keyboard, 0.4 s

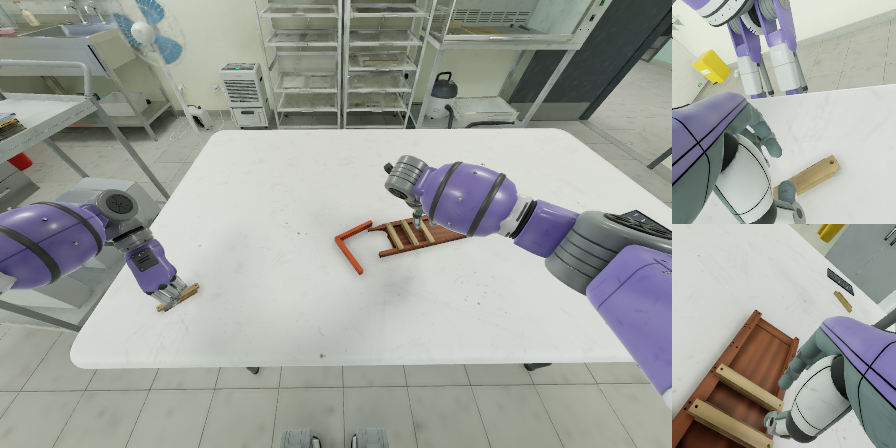R 247 471 396, 5 100 2, 97 -5 23, 15, tips 15 26 124, 15 68 125, 7 44 74, -10 40 66. L -386 515 214, 2 100 -3, -67 4 74, 16, tips 17 -25 106, 17 -69 108, 7 -44 74, -10 -41 66. Base. Head 0 50. Camera 1307, 0 77 64, 100 0 0

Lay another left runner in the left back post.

R> x1 L> a1 f9 e1
